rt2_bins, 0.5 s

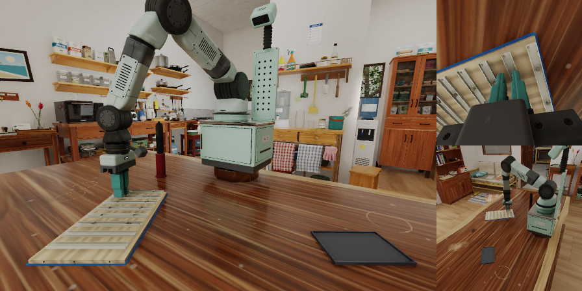R 435 -159 32, 0 0 -100, -91 -41 0, 12. Camera 739 405 270, -82 -55 -16, -56 83 1

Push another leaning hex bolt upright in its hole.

0 153 146 140 128 129 76 223
